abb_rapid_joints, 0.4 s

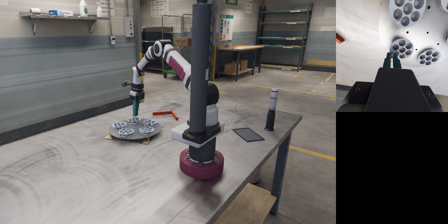R joints 17 56 68 -10 58 133, 527 -140 65, 14 3 -99, -21 98 0, 6. Camera -425 704 510, 61 -72 -33, -77 -64 -1
MoveAbsJ [16.7,55.6,67.9,-10.0,57.8,132.8], vmax, fine, tool0;
g_MoveTo 6.0;

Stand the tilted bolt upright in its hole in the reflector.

g_MoveTo 5.5;
